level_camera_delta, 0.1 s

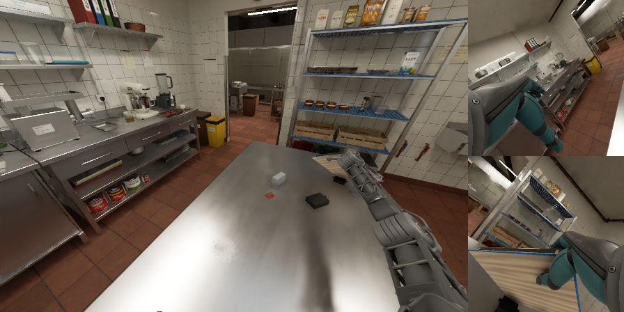R 641 460 767, 42 76 50, 46 -65 61, 19, tips 16 22 124, 21 56 125, 4 56 125, -11 54 120. L -460 257 24, -22 87 45, 35 50 -79, 96, tips 15 12 123, 22 -106 124, 4 -106 125, -12 -107 122. Base. Head -46 30. Camera 1468, 0 51 86, 100 0 0

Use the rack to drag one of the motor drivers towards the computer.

R484493503497502504485t506548477i498474486m500493497r501495498 L501500501500500500499t500500500i500500500m500500500 B500500500
